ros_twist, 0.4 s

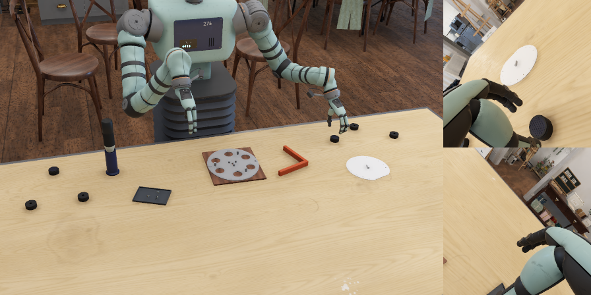R 498 -129 238, 0 0 -100, 100 0 0, 81, tips 13 -10 103, 18 89 104, 3 89 105. L 365 486 59, 0 0 -100, -94 -34 0, 50, tips 13 -8 104, 20 -71 106, 5 -70 105. Base. Camera 1901 -444 1050, -81 24 -53, 28 96 2

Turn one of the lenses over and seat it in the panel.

right_twist: {linear: {x: 0.000, y: 0.000, z: 0.000}, angular: {x: 0.00, y: 0.00, z: 0.00}}
right_gripper: {position: 0.081}
right_thumb: {thumb_x: 0.000, thumb_y: 0.000, thumb_z: 0.000}
right_index: {index_x: 0.000, index_y: 0.000, index_z: 0.000}
right_middle: {middle_x: 0.000, middle_y: 0.000, middle_z: 0.000}
left_twist: {linear: {x: 0.004, y: -0.002, z: -0.079}, angular: {x: 0.00, y: 0.00, z: 0.00}}
left_gripper: {position: 0.050}
left_thumb: {thumb_x: 0.000, thumb_y: 0.000, thumb_z: 0.000}
left_index: {index_x: 0.000, index_y: 0.000, index_z: 0.000}
left_middle: {middle_x: 0.000, middle_y: 0.000, middle_z: 0.000}
cmd_vel: {linear: {x: 0.000, y: 0.000}, angular: {z: 0.000}}
